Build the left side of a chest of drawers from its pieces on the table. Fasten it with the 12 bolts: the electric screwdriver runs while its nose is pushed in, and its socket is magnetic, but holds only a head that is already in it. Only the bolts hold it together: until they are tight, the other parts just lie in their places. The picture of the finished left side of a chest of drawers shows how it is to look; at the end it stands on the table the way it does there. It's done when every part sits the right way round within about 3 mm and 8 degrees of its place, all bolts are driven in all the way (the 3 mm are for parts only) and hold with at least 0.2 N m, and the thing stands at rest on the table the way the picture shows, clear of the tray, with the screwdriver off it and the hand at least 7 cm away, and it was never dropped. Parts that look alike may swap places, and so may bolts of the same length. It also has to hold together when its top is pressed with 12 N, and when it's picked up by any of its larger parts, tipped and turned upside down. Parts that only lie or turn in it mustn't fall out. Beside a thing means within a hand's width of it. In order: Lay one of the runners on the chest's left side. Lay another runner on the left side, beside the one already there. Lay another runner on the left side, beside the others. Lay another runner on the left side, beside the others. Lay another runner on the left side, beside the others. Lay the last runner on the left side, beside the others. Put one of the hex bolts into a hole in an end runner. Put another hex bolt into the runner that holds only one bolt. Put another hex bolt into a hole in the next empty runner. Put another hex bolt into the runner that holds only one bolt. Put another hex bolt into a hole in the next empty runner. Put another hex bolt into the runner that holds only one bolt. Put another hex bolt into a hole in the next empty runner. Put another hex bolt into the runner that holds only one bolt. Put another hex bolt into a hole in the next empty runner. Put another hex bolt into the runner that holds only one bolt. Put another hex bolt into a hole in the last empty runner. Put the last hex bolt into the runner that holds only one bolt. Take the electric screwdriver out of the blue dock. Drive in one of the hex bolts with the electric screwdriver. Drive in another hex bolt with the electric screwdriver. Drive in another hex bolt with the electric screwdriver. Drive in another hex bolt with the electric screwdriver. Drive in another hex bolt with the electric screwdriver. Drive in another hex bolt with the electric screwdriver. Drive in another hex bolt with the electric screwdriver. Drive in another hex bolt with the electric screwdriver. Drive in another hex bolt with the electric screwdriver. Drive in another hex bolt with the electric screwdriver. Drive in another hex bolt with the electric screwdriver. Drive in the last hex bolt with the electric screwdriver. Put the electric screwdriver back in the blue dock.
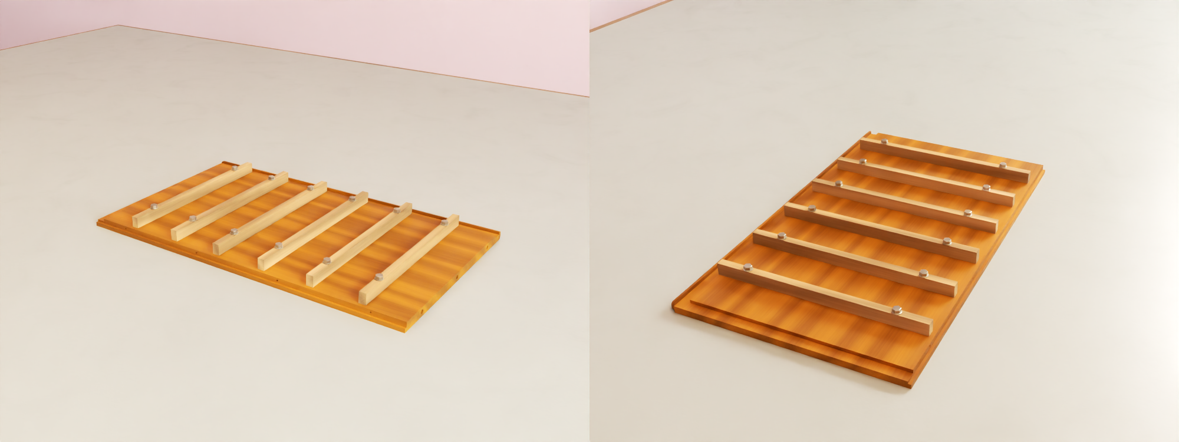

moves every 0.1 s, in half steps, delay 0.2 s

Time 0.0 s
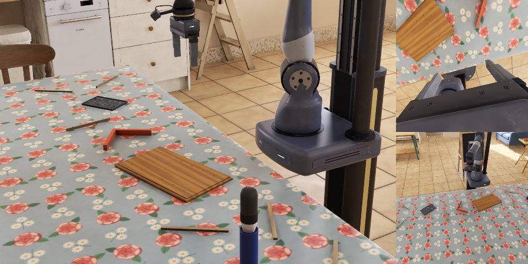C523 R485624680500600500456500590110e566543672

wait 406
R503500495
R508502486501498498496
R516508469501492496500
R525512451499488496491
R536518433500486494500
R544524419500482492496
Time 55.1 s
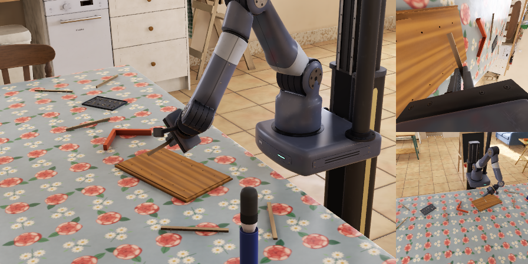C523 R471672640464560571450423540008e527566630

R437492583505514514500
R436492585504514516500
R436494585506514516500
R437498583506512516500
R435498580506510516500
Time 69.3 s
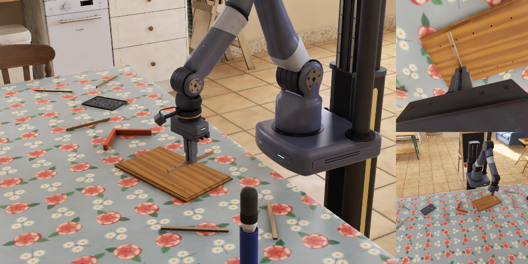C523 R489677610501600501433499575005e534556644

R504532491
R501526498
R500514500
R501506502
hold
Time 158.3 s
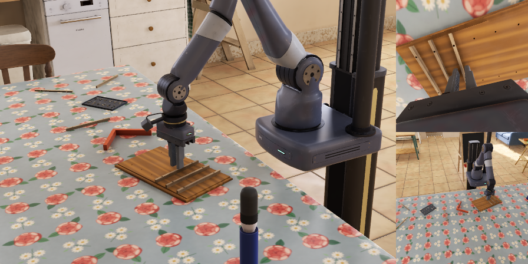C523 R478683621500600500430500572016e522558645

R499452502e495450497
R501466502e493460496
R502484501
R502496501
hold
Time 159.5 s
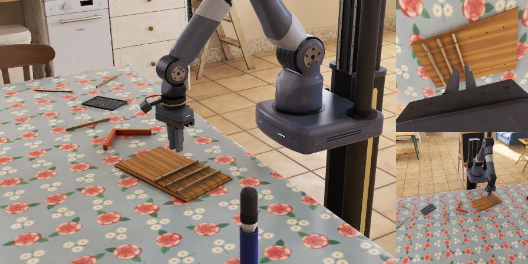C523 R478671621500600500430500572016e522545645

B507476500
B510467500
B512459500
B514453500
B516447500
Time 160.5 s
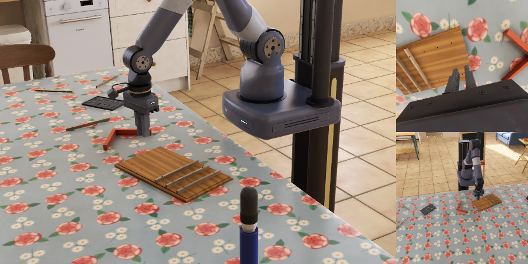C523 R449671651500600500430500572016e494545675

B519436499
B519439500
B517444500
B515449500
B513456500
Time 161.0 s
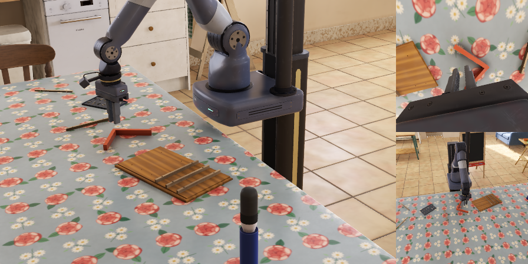C523 R424671679500600500431500572016e469545702

B511464500
B509472500
B506481500
B503490500
hold
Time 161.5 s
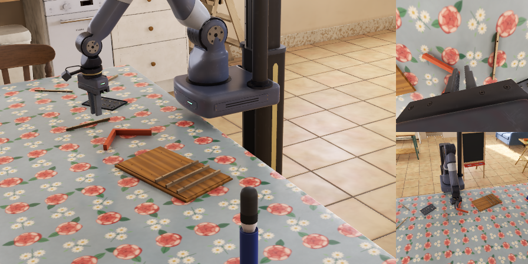C523 R408671696500600500431500572016e453545720

hold
hold
hold
hold
hold
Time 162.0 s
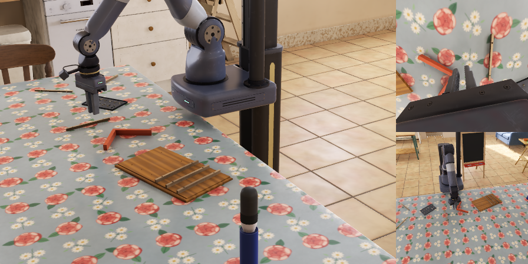C523 R407671698500600500431500572016e451545722

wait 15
R499500502500500500505
R497500510500502500500
R492502521500504500500
R486506536500508500500
R480512551500510500508
R476516566500514500500
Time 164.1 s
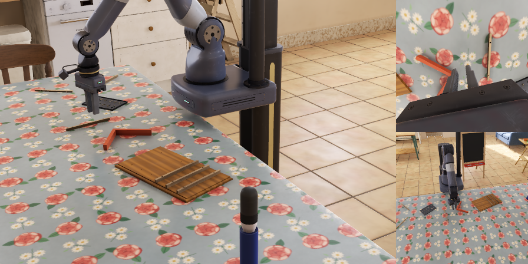C523 R406671700500600500432500573021e451545723

R475520572499516502504
R477524564499514502500
R483526549500510500500
R489528532500506500500
R493526517500504500500
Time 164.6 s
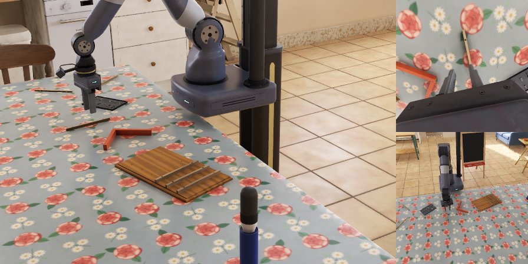C523 R400677716500600500441500581033e444547730

R498520508
R499512502501500502504
hold
R502500501500500500497
hold
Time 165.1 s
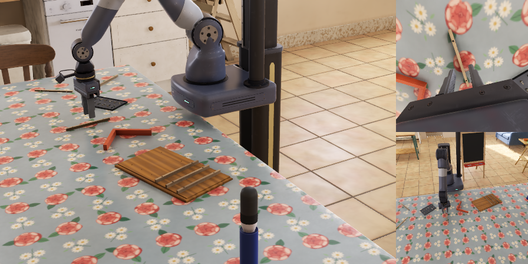C523 R398683721500600500444500583037e439551732

hold
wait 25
R500500500500500500496
R497508497
R495518495500500500492
R493526494
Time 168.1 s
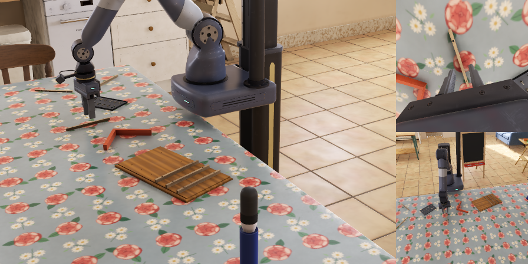C523 R398683721500600500444500583030e439551732

R495528495
R497522497
R500514500
hold
R501502502500502500478
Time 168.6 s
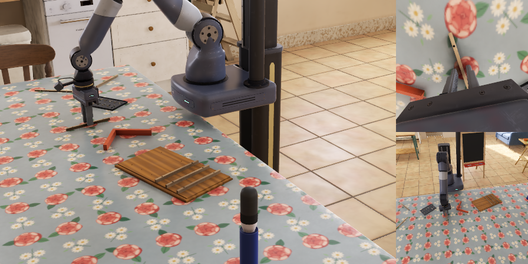C523 R396689719500600500444500583022e435556730

hold
hold
hold
hold
hold
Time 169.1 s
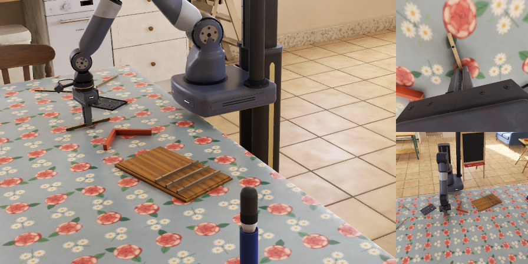C523 R396690719500600500445500583006e434557730

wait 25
R502494501
R501486502
R502472501
R502458499
R509450490500498500500
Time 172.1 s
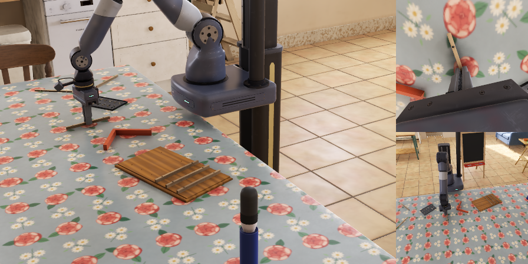C523 R396688719500600500445500583005e435556730

R519450476501498498500
R534462459501498496500
R548478442502496494500
R558486430502494494500
R563490426503494495500
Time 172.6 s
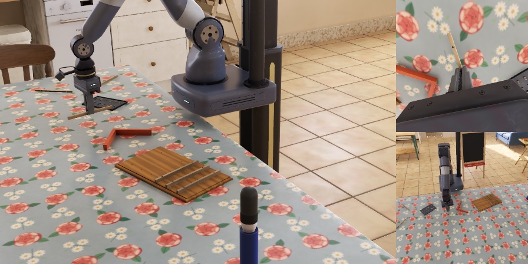C523 R402677712502600501443500582005e444548729

R567494427503494495500
R569498425503494497500
R570498423501492498500
R568496421501492498500
R569496419502492499500
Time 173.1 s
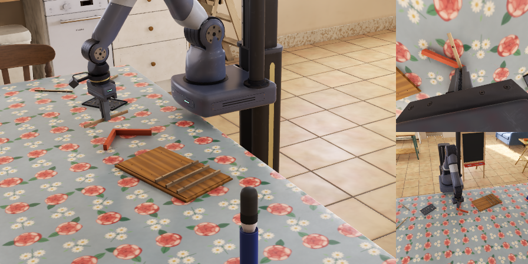C523 R419676691505600505439499579005e453546716

R567496420500492500500
R565494420500494500500
R564494422500494500500
R564496422498494501500
R566496422497494503500
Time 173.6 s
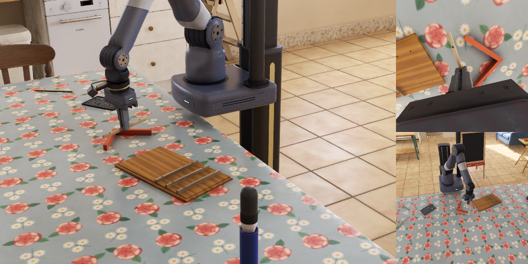C523 R437674669505600507433498574005e463546704

R566496424497496503500
R567498427496496501500
R565498426494498500500
R564496422493500502500
R560500429493500502500
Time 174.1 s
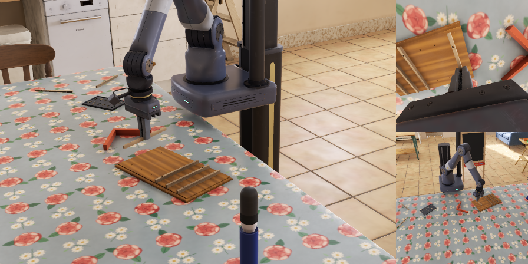C523 R455674647502600505430498571005e474549693

R553510440
R539522454496500501500
R526532472496500501500
R513538489
R505540497
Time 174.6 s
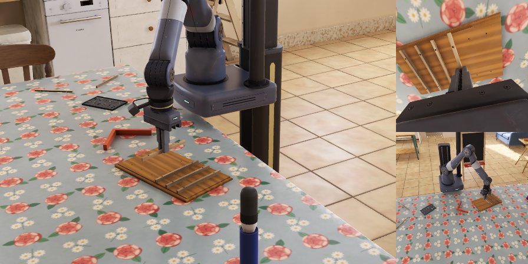C523 R469677630500600501430499571005e483554684

R500532500
R500520500
R499510502
hold
hold
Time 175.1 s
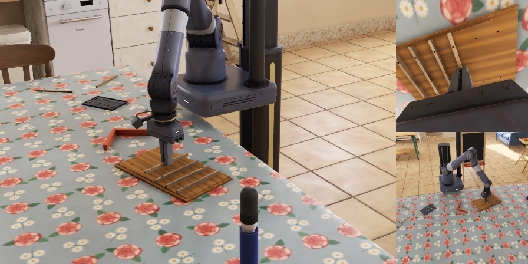C523 R470686629500600500430500571005e482560679

hold
hold
R499498502
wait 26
R499504502
R499510504500502500500
R499512504
R499508502
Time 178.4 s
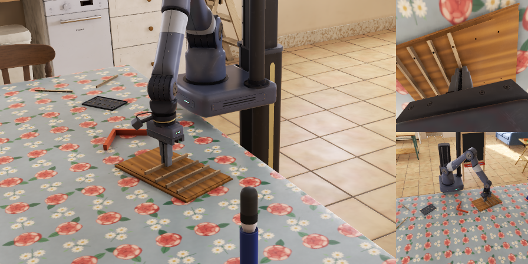C523 R470687629500600500430500571005e482560679

R499504502
hold
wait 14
R499500502500500500515
R499500502500500500511
hold
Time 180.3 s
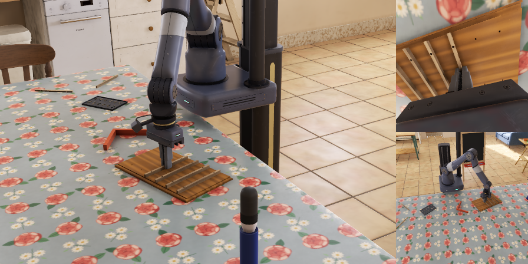C523 R470688629500600500431500572005e482562678

hold
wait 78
R501492502
R501484502
R498474506
R492464514502502499504
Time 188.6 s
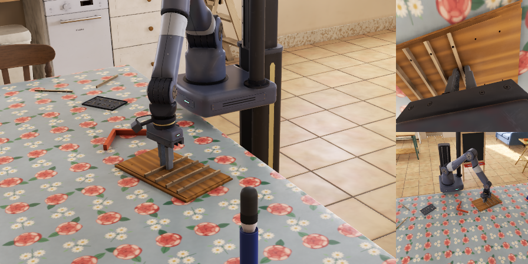C523 R470688629500600500431500572016e482561678

R480464530505504497500
R467470547507506498500
R455480567509506496500
R446488579512508495500
R443494584514512493500
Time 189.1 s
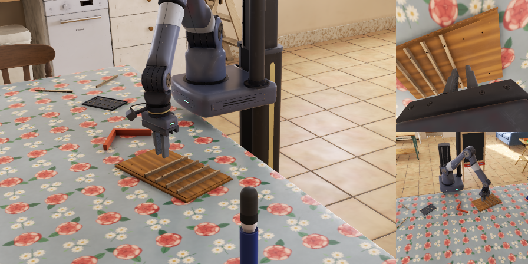C523 R465680635502600503433499574020e480555684

R443496584514514493500
R442496588512514493500
R439494589510516494500
R439496589510518494500
R440496588510518492505
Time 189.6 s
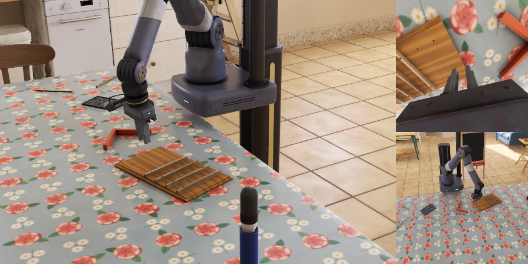C523 R450679658509599514441494580020e469552693

R442498588508518492500
R442498588506520493500
R442498588504522493500
R442496586504522493500
R442494586502522494500
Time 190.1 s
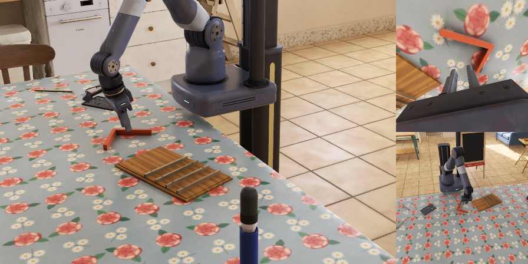C523 R434678682519596518455492589025e456551704

R444494587502520494500
R444494589501522496500
R446496587499522498500
R446496587499520498500
R444496587498520499504
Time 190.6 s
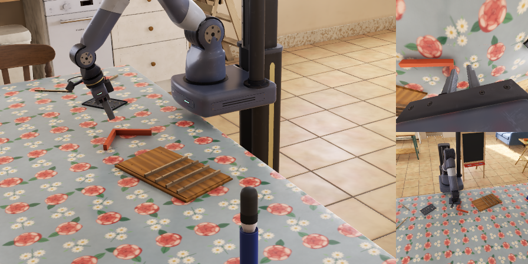C523 R419677705529595514475493596025e444551719

R443496584498520501500
R440498588498518501500
R440498588498516501500
R440496586497516503500
R442496586497516505500
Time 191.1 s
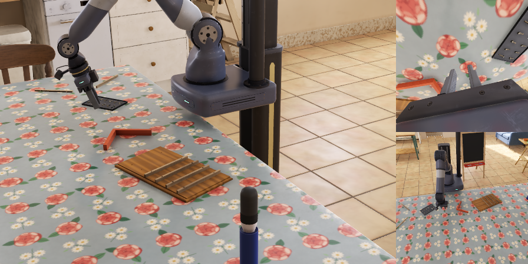C523 R403676730532595506494496600029e436554736

R442496586498514506500
R442496586498512506500
R442496586498510508504
R442496588497510510500
R440498586499508510500
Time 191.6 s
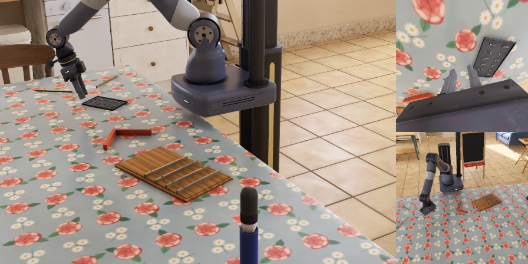C523 R387675753528596499508499600029e430559751

R442500586499506510500
R444498587501506511500
R444496587501506511500
R441496584501504513500
R441498584503504513500
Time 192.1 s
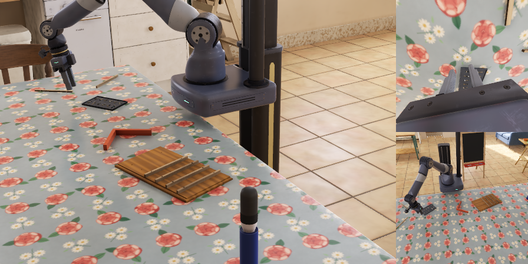C523 R371675777520598495515502599033e426567765

R441498584504502516500
R446498581504502516500
R450500578505502514500
R455508567505500514500
R466518551503500511500
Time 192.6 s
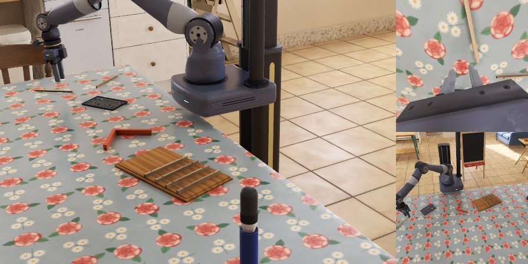C523 R355674801508600497518502598033e422579776

R479526532502500507500
R490532514
R497528503501500502500
R501518502
R502508501
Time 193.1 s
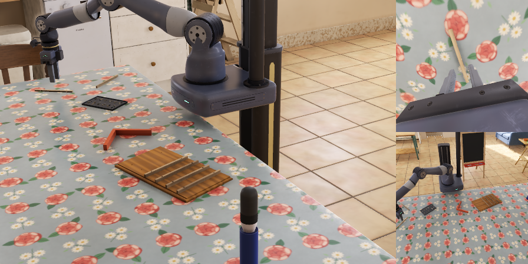C523 R347680813500600499518501598033e420591782

hold
hold
R502498499
hold
hold
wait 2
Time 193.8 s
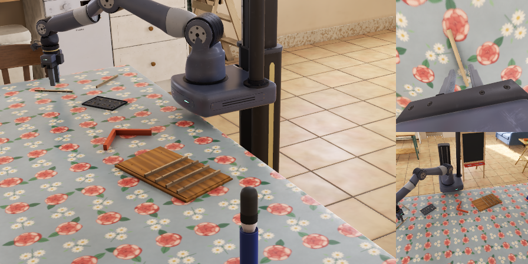C523 R347683813500600500518500598033e419593783

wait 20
R500498500500500500497
R496506499502500501507
R494516498502500501493
R493524496
R493530496500500500491
R494524498
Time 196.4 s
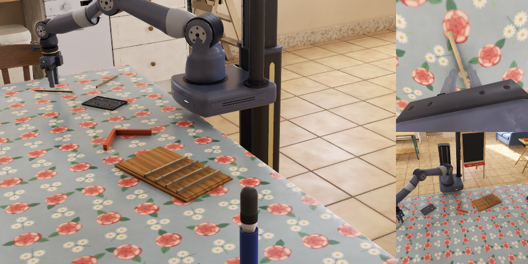C523 R345686813500600501518500598023e418596782

R498516499
hold
R502502499500500500480
hold
hold
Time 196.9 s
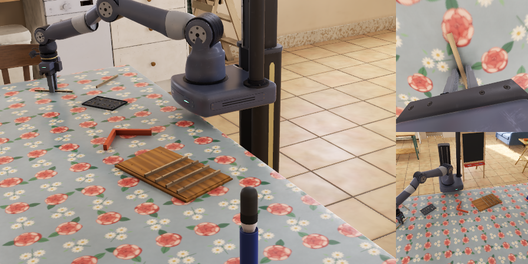C523 R344690813500600500518500598016e417601782

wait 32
R502496501
R502488501
R502478499
R503464497
R505454495498498499500
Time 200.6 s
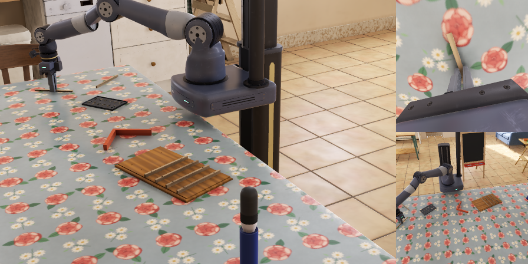C523 R344690813500600500518500598008e417600782

R512450485495496497500
R523456469491494496500
R534466451487490494500
R545478438482488491500
R555486426478486488500
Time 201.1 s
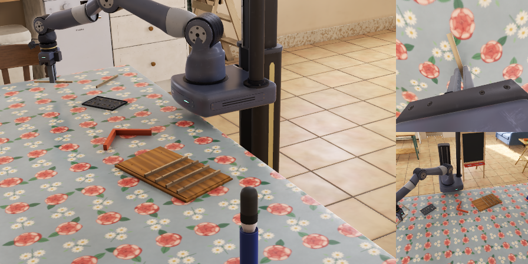C523 R347679809502600497516503599008e419591781

R558490420476484489500
R558492420475484491500
R561492419473486491500
R561494419475486491500
R559496418475486491500
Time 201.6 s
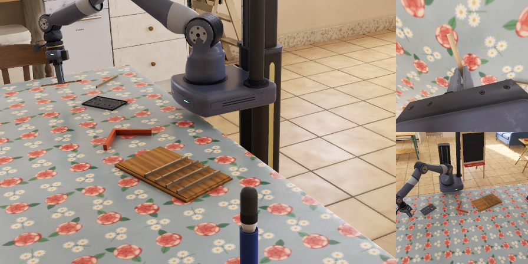C523 R361675789511597478503522598008e423577776

R557496418475486491500
R559494418475486493500
R559494418475488493500
R559496418477488494500
R559498418477488494500
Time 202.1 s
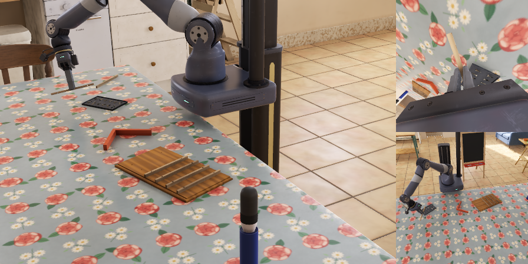C523 R376674767522588459493544590008e426569771

R561496417476488496500
R559494416476488496500
R559492416477490494500
R561492417477488494500
R560492421479488494500
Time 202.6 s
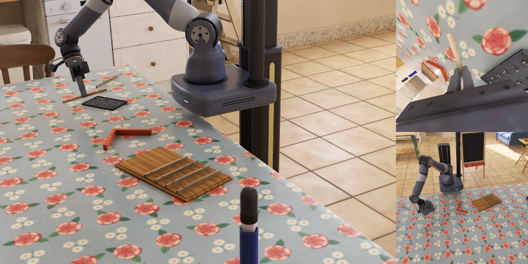C523 R392674744531577444486562577008e427565765

R558492422479488494500
R558492420478488496500
R558494420480488497500
R558494420480488497500
R560494421480486497500
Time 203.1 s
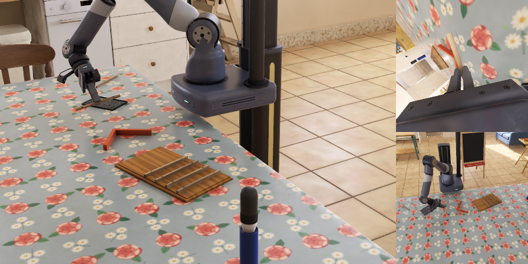C523 R407672721542562434481577561008e427563756

R560496421480486497500
R560496423482486497500
R556498428484486500500
R546504436485488500500
R532514449489490501500
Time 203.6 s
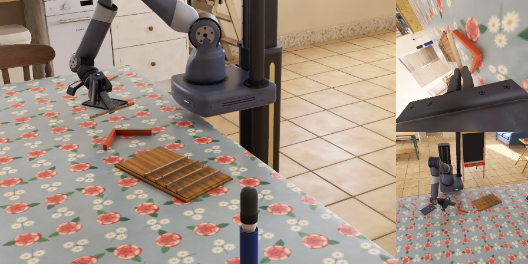C523 R423671699552549430476587543008e426564743

R521528466494494500500
R511536482496496501500
R505538495
R502534501
R502524501
